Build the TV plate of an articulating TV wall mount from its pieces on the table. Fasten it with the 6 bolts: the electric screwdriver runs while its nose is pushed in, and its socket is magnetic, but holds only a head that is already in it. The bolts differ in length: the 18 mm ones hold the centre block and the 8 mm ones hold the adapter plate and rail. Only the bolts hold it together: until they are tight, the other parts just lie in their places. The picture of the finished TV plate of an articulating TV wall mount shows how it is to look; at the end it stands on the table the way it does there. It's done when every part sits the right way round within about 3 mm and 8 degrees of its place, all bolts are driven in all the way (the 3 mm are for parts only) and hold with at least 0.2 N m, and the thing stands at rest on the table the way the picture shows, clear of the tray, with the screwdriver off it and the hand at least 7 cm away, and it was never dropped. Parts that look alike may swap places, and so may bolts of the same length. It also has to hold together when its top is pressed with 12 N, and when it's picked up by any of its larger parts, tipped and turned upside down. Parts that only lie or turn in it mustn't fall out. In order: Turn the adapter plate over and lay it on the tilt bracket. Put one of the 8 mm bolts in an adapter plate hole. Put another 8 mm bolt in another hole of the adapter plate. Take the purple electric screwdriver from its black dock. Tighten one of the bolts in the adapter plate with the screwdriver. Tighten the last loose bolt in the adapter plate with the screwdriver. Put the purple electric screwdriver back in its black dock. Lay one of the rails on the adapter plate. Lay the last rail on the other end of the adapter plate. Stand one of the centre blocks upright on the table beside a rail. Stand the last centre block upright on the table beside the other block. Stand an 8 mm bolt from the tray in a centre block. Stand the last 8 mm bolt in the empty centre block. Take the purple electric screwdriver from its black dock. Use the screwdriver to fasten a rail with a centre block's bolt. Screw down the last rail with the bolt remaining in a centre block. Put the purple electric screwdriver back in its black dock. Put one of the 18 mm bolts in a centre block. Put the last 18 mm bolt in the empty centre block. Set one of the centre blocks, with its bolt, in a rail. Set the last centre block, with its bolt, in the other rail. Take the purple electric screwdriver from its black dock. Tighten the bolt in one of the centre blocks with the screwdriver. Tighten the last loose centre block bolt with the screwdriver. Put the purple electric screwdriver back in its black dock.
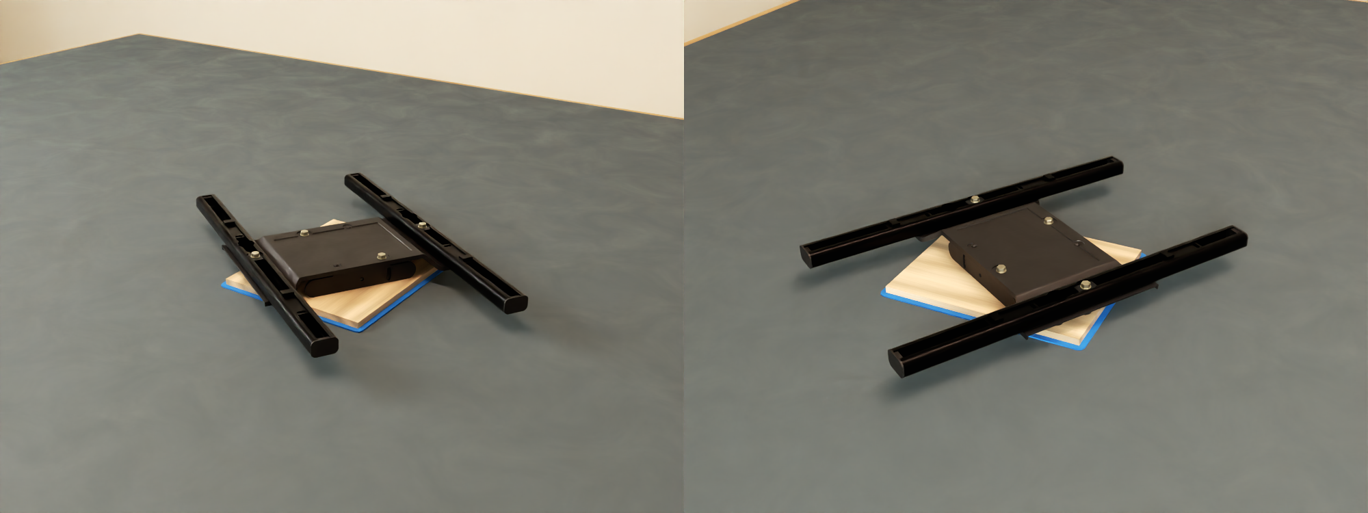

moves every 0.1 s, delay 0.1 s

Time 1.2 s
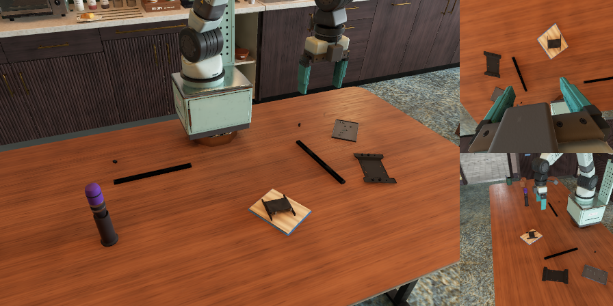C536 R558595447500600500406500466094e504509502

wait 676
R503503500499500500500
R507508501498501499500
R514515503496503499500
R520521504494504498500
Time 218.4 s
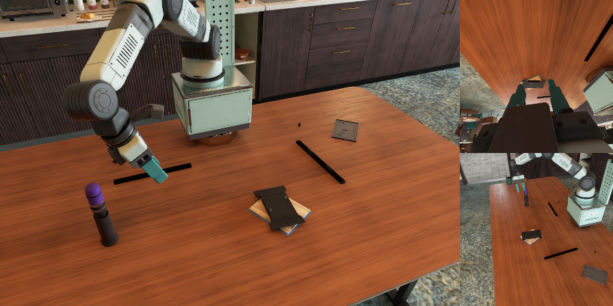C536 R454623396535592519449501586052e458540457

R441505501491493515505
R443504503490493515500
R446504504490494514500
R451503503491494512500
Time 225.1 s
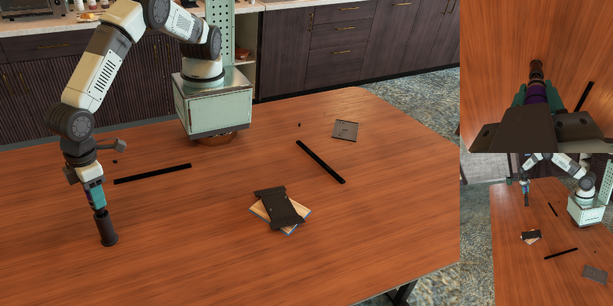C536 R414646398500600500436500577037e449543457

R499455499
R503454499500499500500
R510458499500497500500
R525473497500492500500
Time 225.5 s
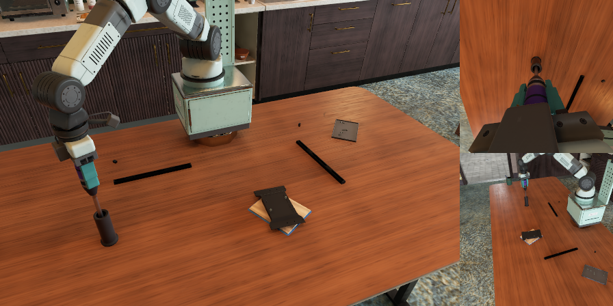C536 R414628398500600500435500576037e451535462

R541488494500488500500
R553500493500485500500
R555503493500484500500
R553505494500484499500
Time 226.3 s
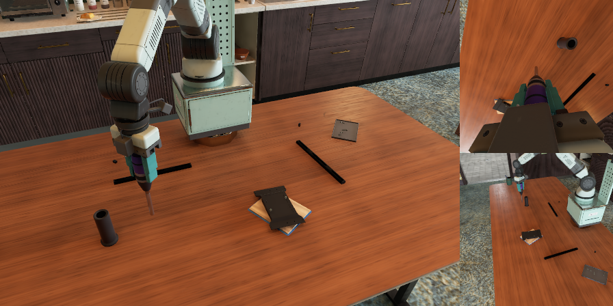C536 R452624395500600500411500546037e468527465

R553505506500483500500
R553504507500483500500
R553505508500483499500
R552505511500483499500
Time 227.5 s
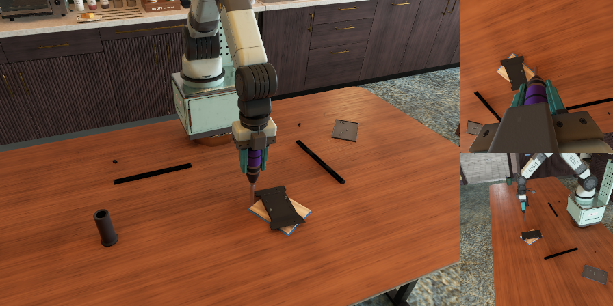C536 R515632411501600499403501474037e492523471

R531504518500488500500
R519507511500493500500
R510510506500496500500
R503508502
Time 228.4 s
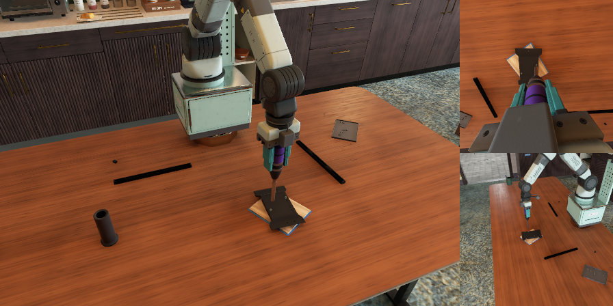C536 R529636419501600499410500456037e498524473

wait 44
R500503500
R500508500
R499512501
R499514501
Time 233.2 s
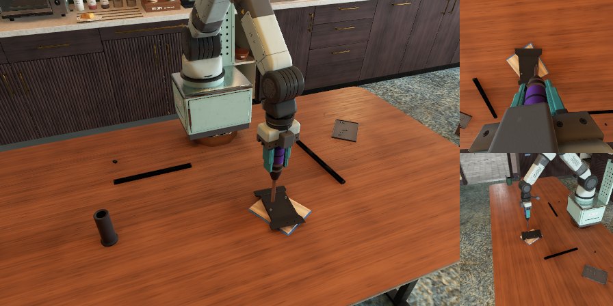C536 R529638419501600499410500456037e499525472

R499513501500500501500
R500512501
R500507501
R500503501
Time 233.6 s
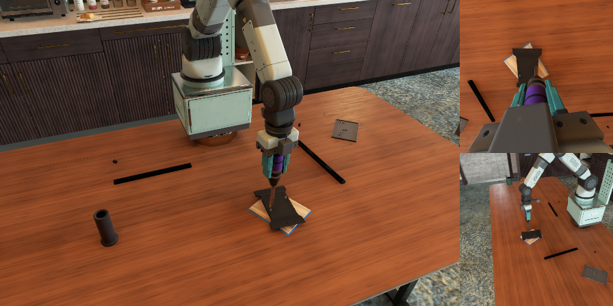C536 R529644419500600499410500456037e500527470

R500499500
hold
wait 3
R500501500
R500503500
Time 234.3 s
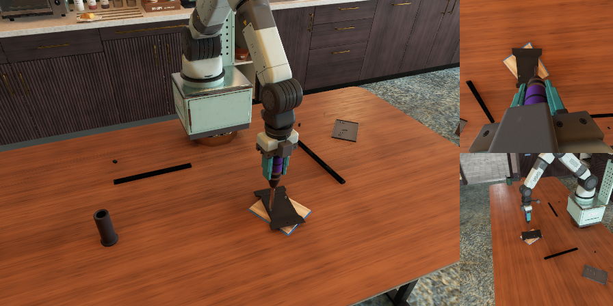C536 R529645419500600499410500456037e501528469

R500504500
R500503500
R500503500
R500504500
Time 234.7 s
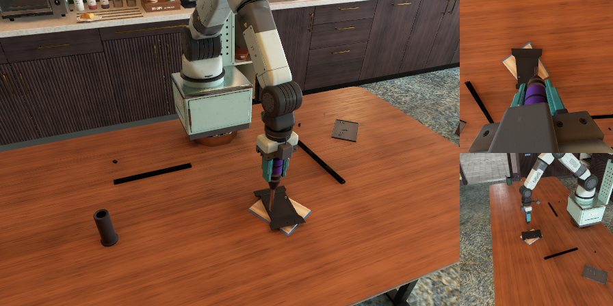C536 R529646419500600499410500456037e501529469

R500504500
R500505500
hold
R500499500
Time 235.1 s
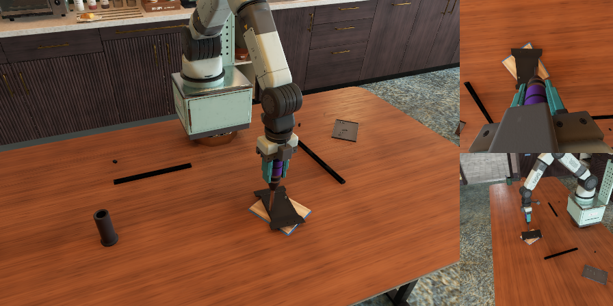C536 R529647419500600499410500456037e501529468

R500498500
hold
hold
hold
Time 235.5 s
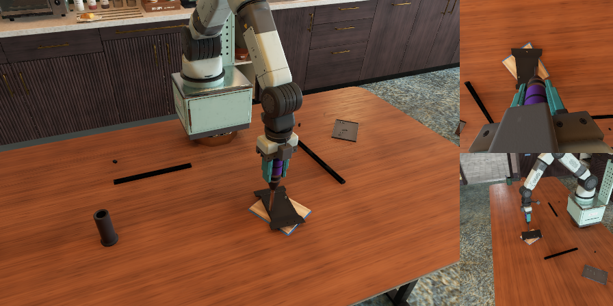C536 R529647419500600499410500456037e501529468

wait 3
R500502500
R500502501
R500503501
hold
hold
R500503500
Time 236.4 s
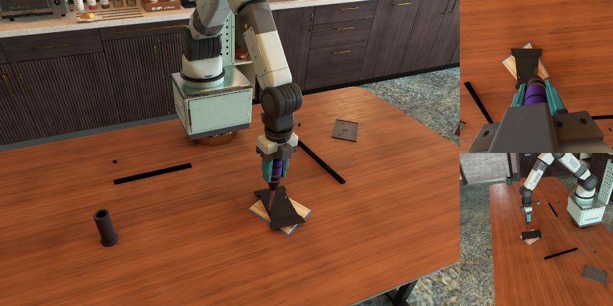C536 R529647419500600499410499456037e501529468

hold
hold
R500503501
hold
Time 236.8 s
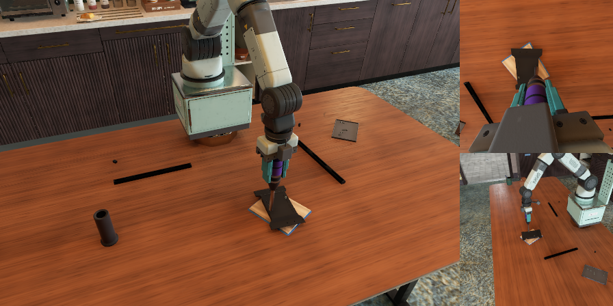C536 R529647419500600499410500456037e501529468

hold
R500503500
hold
hold
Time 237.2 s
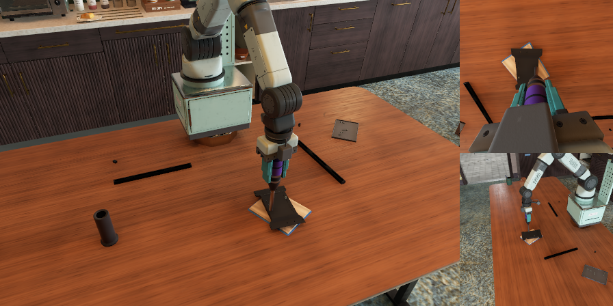C536 R529648419500600499410499456037e501529468

R500503501
hold
R500503500
R500503500
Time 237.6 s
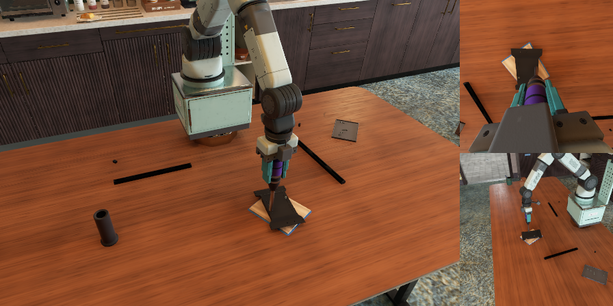C536 R529648419500600499410499456037e501529468

hold
hold
R500503501
hold
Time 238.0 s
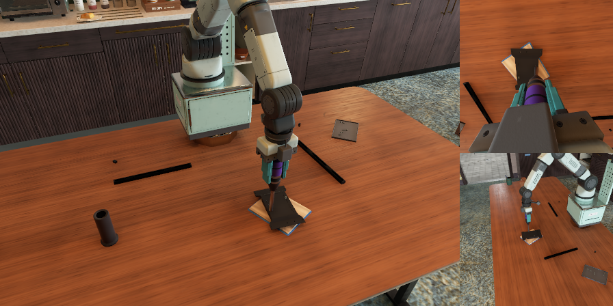C536 R529648419500600499410499456037e501530468

hold
R500503500
hold
hold
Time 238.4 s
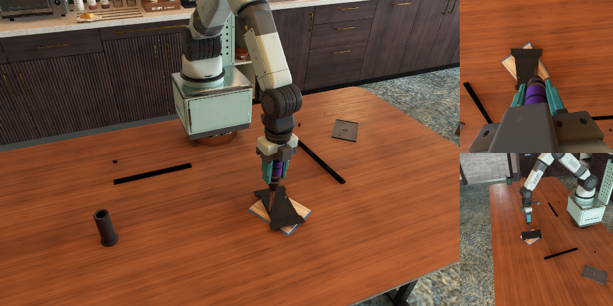C536 R529648419500600499410499456037e502530468

R500503501
hold
hold
R500503500
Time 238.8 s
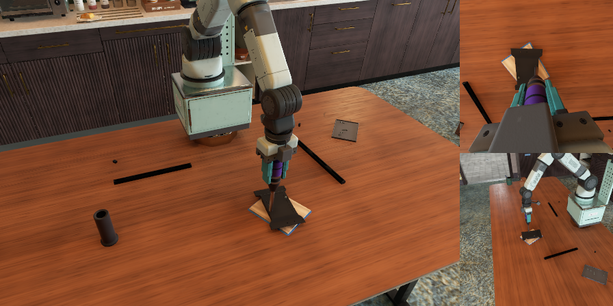C536 R529648419500600499410499455037e501530468

hold
hold
R500503501
hold
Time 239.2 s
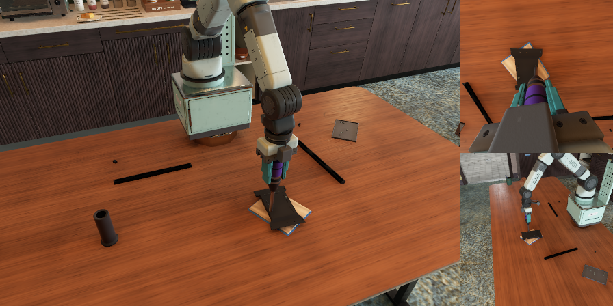C536 R529648419500600499410500456037e501530468

Re506502501
hold
hold
hold
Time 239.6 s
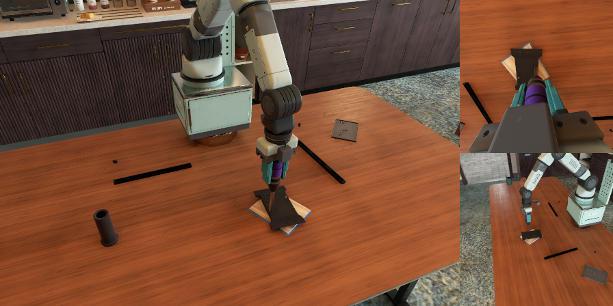C536 R529648419500600499410499456037e503530468

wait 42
R500499500
R500492500
R504485504500499500500
R510479509500497500500
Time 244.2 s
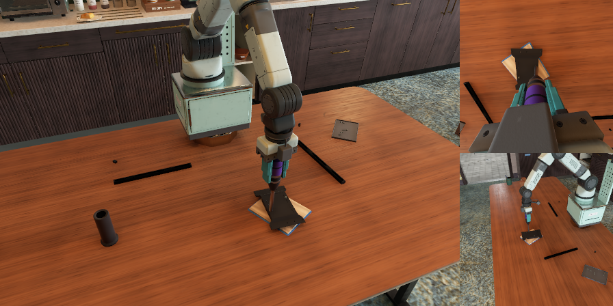C536 R529647419500600499410500456037e502529469

R517477516500495500500
R522479522500493500500
R523482524500492500500
R521485522501493500500
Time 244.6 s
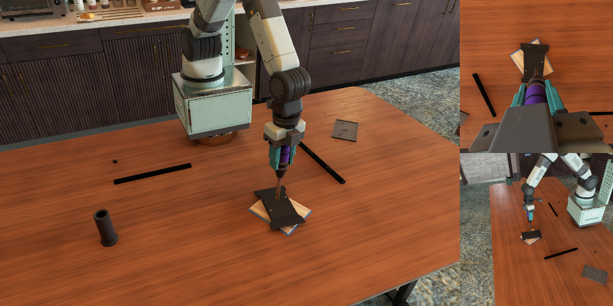C536 R535639425500600499413500451037e504524475

R514493514501496500500
R508501507500498500500
R503505503
hold
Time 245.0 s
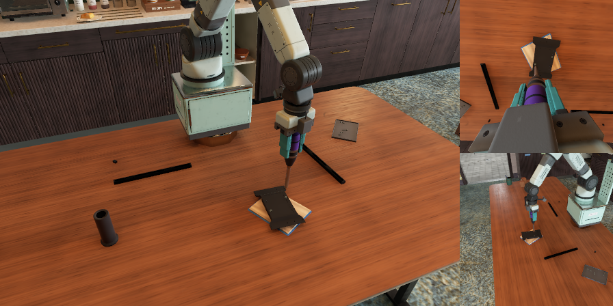C536 R541636432500600500417500445037e506521479

R500500500
hold
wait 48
R500502500
R501508500
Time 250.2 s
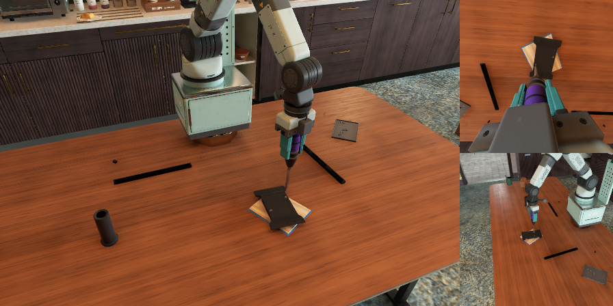C536 R541637432500600499417500444037e506522479

R501512501
R500513501
R500512500
R500511500
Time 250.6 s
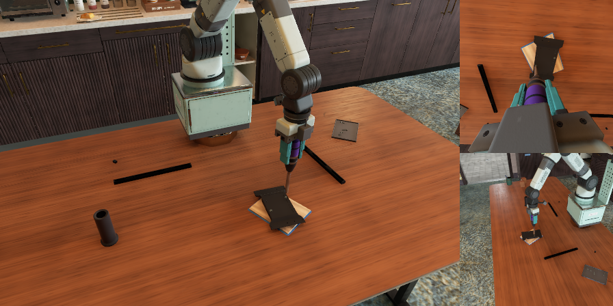C536 R542642432500600500417500444037e507524477

R501507500
hold
hold
hold
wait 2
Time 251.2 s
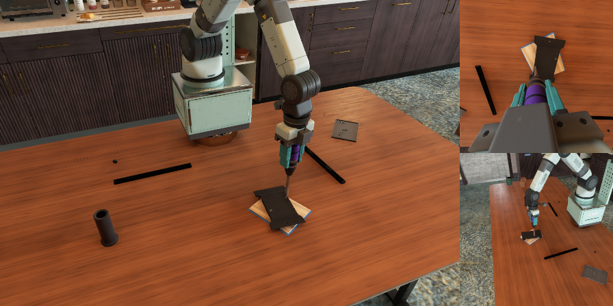C536 R542645432500600499417500444037e509526476

hold
R500501500
R500502500
R500503500
R500503500
R500504500
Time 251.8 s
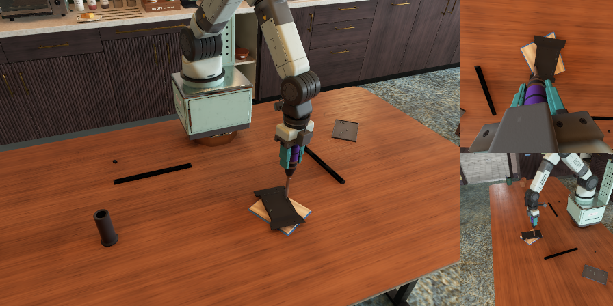C536 R542646432500600500417500445037e509526475

R500505500
R500506500
R500499500
hold
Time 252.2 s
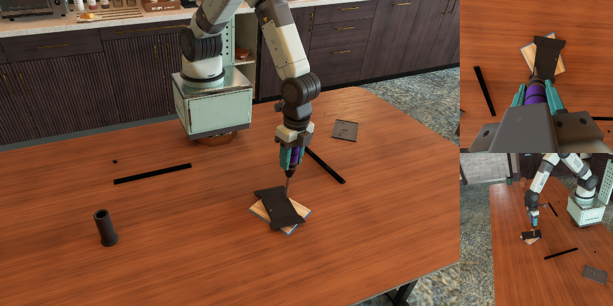C536 R542647432499600500417499445037e509527475

hold
hold
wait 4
R500501501
R499503502
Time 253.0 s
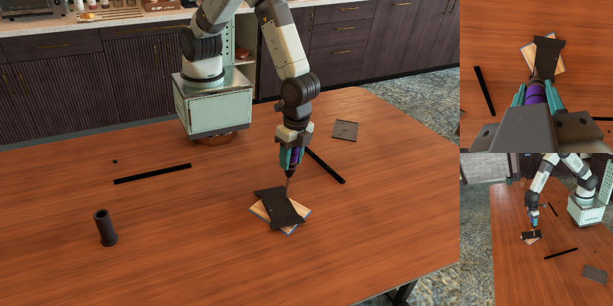C536 R542647432500600499417499445037e509527475

R499504502
R499504501
hold
R500503501
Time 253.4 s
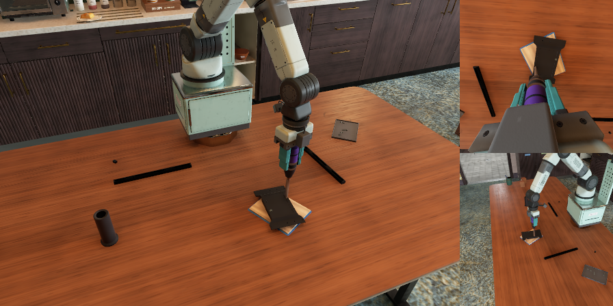C536 R542647432500600499417499444037e509527475

hold
R500504502
hold
hold
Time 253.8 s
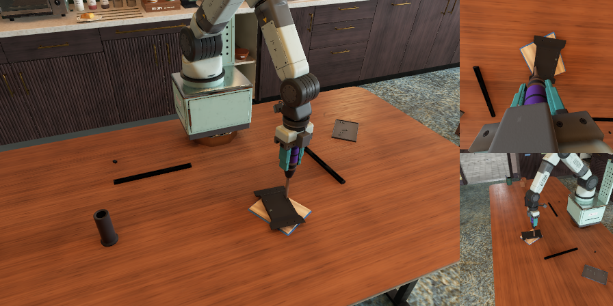C536 R542647432500600499417499445037e509527475

hold
hold
R499504501
hold
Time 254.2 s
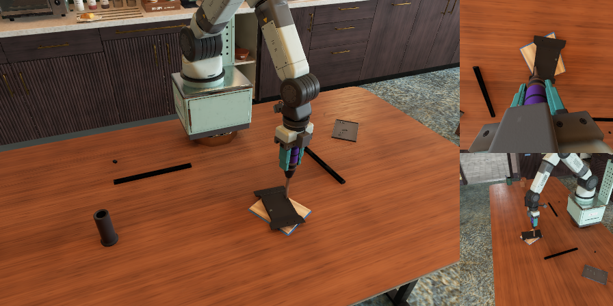C536 R542647432500600499417499445037e510527475

hold
hold
R500504501
hold
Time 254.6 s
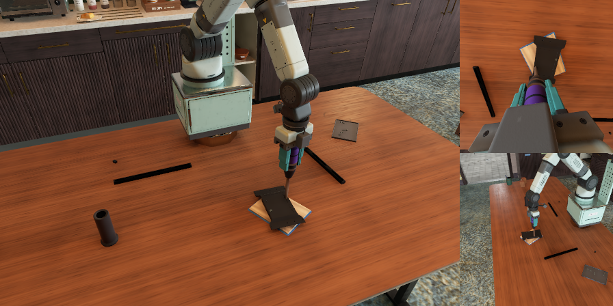C536 R542648432500600499417499444037e509527475

hold
hold
hold
R500504502
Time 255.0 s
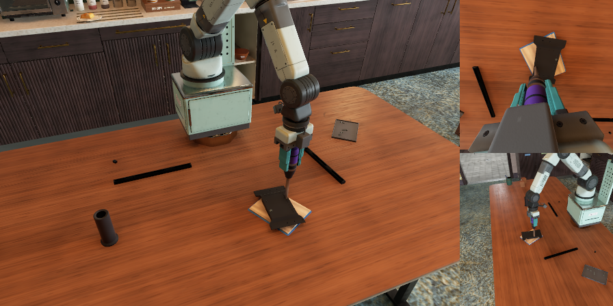C536 R542648432500600499417499445037e510527475

hold
hold
hold
R499504501
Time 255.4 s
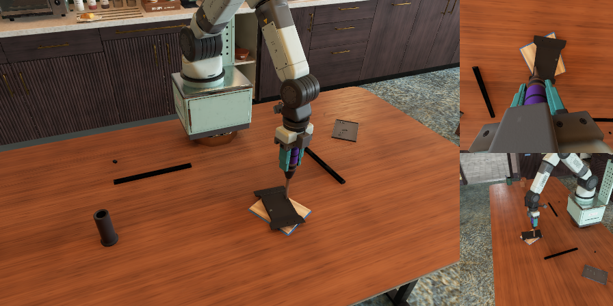C536 R542648432500600499417499445037e510527475

hold
hold
hold
hold
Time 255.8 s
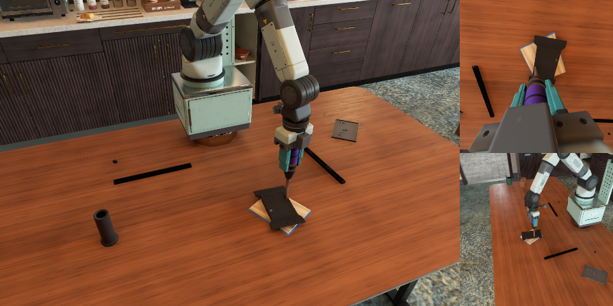C536 R542648432500600499417499444037e509527475

hold
hold
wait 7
R500501501
R500494501
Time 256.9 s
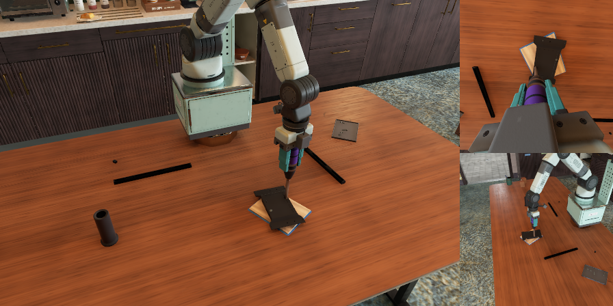C536 R542648432500600499417499444037e510527475

R497487498501502500500
R488483491501505500500
R477482481500510500500
R468487473500514500500
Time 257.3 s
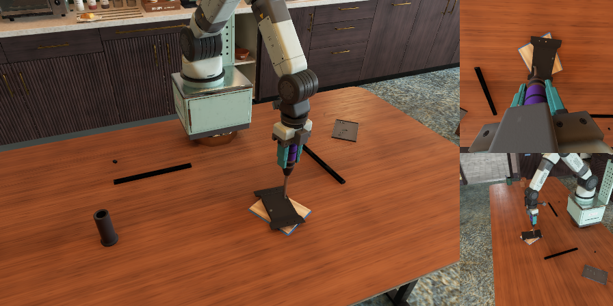C536 R538643430500600500414500448037e507525476

R464490470500516500500
R461491469500517500500
R457490469500517500500
R456490471500517500500
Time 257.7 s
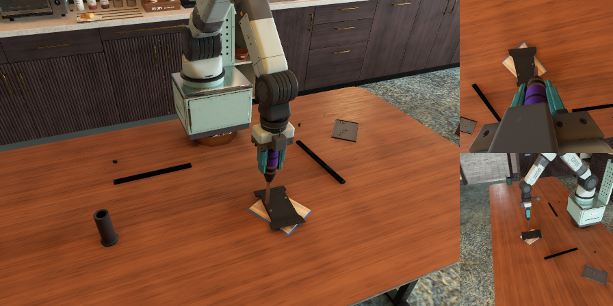C536 R523639418500600500405500470037e500525473

R453489474500517500500
R453489476500517500500
R453489478499516500500
R451489480500516500500
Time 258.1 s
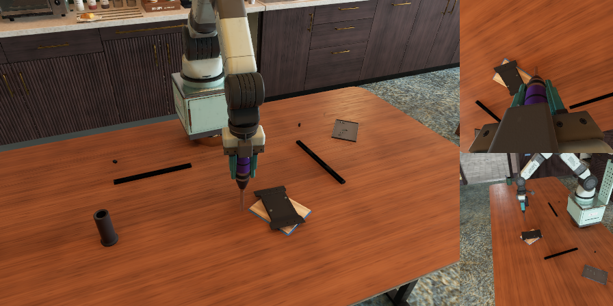C536 R504635407500600500400500493037e492525469

R449489483500516500500
R448491484500517500500
R450491486500516500500
R448490488500516501500
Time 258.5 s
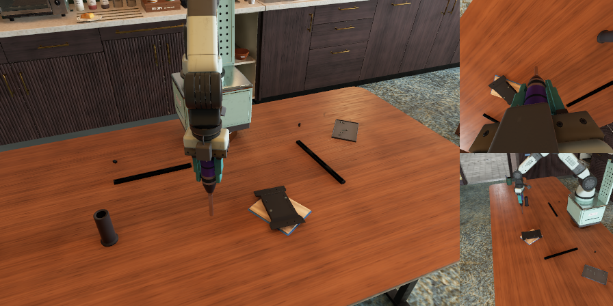C536 R483631400500600500401500517037e483526467

R447490490500516501500
R447491492500516500500
R449491494500515500500
R449491495499515500500
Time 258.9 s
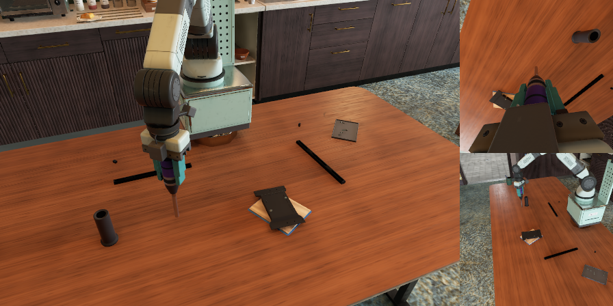C536 R462628396500600500408500539037e475527465

R447490497500515501500
R448491500500515500500
R448491503500515500500
R447491506500516500500
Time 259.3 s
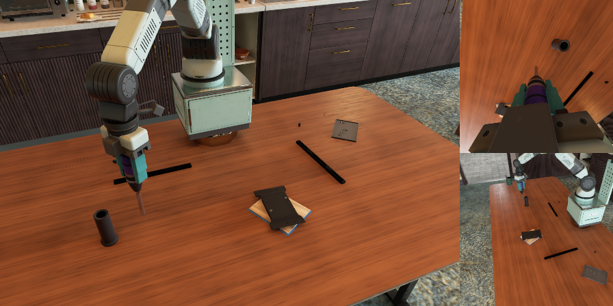C536 R440624395500600500418500558037e466529464

R449493507500515501500
R450498507500514501500
R460507506500511500500
R476520504500507500500
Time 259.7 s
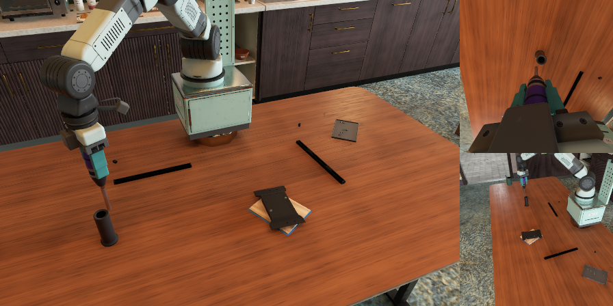C536 R419623398500600500432500573037e457532463

R489532502
R497537501500501501500
R498537501
R499535501500500500500
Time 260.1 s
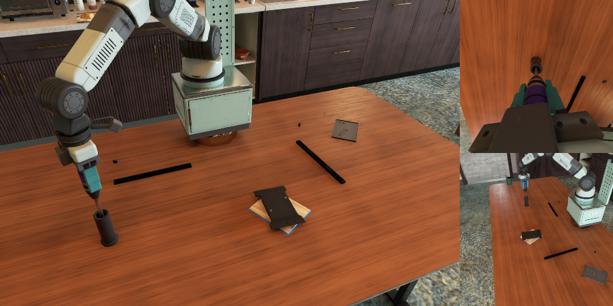C536 R414636399499600500436499577037e453538460

R499532501
R499525501
R500515500
R500506499
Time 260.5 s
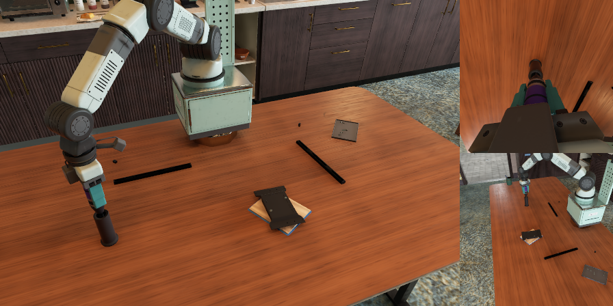C536 R414648399500600501436499577037e451544456

hold
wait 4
R500500500
R500502500
R500504500
